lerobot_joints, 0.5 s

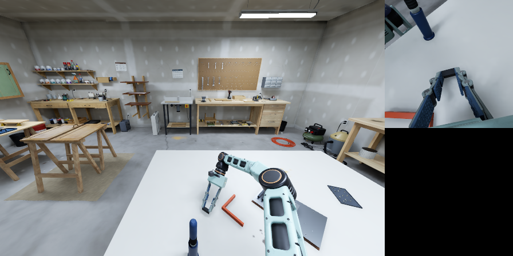R joints 31 80 58 60 -28 94 -128, 518 49 48, -55 41 -73, 60 80 0, 31. Torso joints 306. Base. Camera 13 135 721, 93 0 -37, 0 -100 0
{"j1.pos": 30.8, "j2.pos": 79.5, "j3.pos": 57.5, "j4.pos": 60.5, "j5.pos": -27.7, "j6.pos": 93.7, "j7.pos": -127.8, "grip.pos": 22, "t1.pos": 306.3, "forward.pos": 0.0, "left.pos": 0.0, "turn_left.pos": 0.0}

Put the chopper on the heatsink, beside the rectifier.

{"j1.pos": 32.1, "j2.pos": 67.5, "j3.pos": 56.8, "j4.pos": 75.1, "j5.pos": -32.2, "j6.pos": 81.7, "j7.pos": -118.7, "grip.pos": 16, "t1.pos": 306.3, "forward.pos": -0.1, "left.pos": 0.2, "turn_left.pos": 0.0}
